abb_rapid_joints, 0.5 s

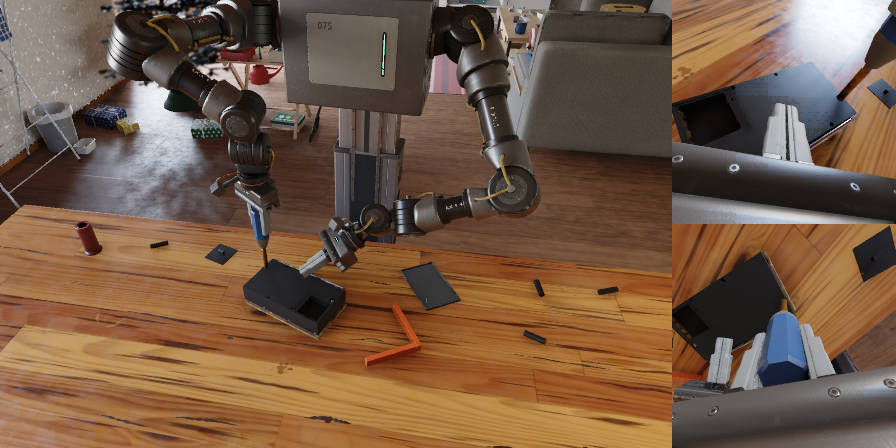R joints 100 17 -123 119 -59 -6 39, 424 -146 192, 0 0 -100, -53 -85 0, 34. L joints 49 27 -107 105 16 -32 -126, 454 -30 100, 50 -71 -50, -82 -57 0, 1. Torso joints 827. Base. Camera 1225 274 892, -75 -22 -62, -27 96 -2
T_ROB_R: MoveAbsJ [100.0,16.8,-123.0,118.6,-58.7,-5.5,39.3], vmax, fine, tool0;
T_ROB_R: g_MoveTo 34.2;
T_ROB_L: MoveAbsJ [48.7,27.0,-106.6,105.1,15.6,-32.0,-126.2], vmax, fine, tool0;
T_ROB_L: g_MoveTo 0.6;
Set_torso [827.2];
Set_base [0.0,0.0,0.0];

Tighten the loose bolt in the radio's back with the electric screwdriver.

T_ROB_R: MoveAbsJ [99.5,16.9,-123.3,118.3,-58.5,-5.8,38.9], vmax, fine, tool0;
T_ROB_R: g_MoveTo 0.0;
T_ROB_L: MoveAbsJ [48.1,22.5,-106.1,97.4,14.4,-29.2,-124.3], vmax, fine, tool0;
T_ROB_L: g_MoveTo 5.3;
